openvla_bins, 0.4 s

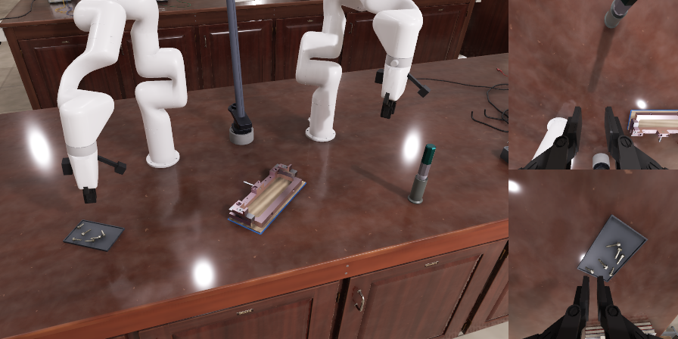R -478 71 1132, -10 83 54, 28 55 -79, 10. L 434 -197 1259, 1 82 58, -55 49 -68, 30. Camera 839, 0 -82 -58

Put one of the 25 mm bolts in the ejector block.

125 130 124 118 46 91 54 128 128 128 128 128 128 87
